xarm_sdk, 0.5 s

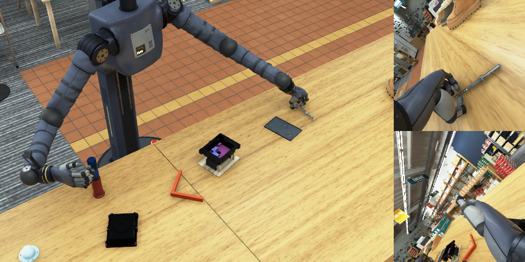R 404 -562 256, 29 95 10, 95 -30 12, 0, tips 65 96 80, 23 80 105, 5 84 111, -13 79 106, -32 68 91. L 671 470 -5, 2 3 -100, -36 -93 -4, 7, tips 17 -31 106, 18 -62 107, 6 -44 74, -10 -40 66, -21 -39 59. Base. Camera 1418 -1171 1415, -48 56 -67, 76 65 -1
right.set_servo_cartesian([404.3, -561.9, 256.0, 49.6, -80.8, -156.7])
right.set_gripper_position(0)
right.move_thumb(64.8, 95.8, 79.8)
right.move_index(23.2, 80.3, 104.7)
right.move_middle(4.5, 84.0, 110.8)
right.move_ring(-12.8, 78.5, 105.6)
right.move_little(-31.5, 68.4, 90.7)
left.set_servo_cartesian([670.6, 470.1, -4.9, -177.9, -0.5, -21.1])
left.set_gripper_position(59)
left.move_thumb(17.0, -31.3, 105.5)
left.move_index(18.1, -62.4, 107.4)
left.move_middle(6.1, -43.5, 74.3)
left.move_ring(-9.7, -40.1, 65.7)
left.move_little(-21.3, -39.2, 59.3)
base.move(0.0, 0.0, 0.0)

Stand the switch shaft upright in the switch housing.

right.set_servo_cartesian([405.3, -561.3, 256.0, 49.6, -80.8, -156.7])
right.move_thumb(64.8, 95.9, 79.7)
right.move_index(23.4, 80.2, 104.5)
right.move_middle(4.3, 84.4, 110.9)
right.move_ring(-12.8, 78.4, 105.9)
left.set_servo_cartesian([670.5, 469.8, -8.6, -178.0, -0.3, -21.1])
left.set_gripper_position(0)
left.move_thumb(18.1, -38.5, 103.8)
left.move_index(19.1, -56.0, 105.5)
left.move_middle(6.1, -43.5, 71.2)
left.move_ring(-9.7, -40.1, 62.7)
left.move_little(-21.3, -39.2, 56.3)
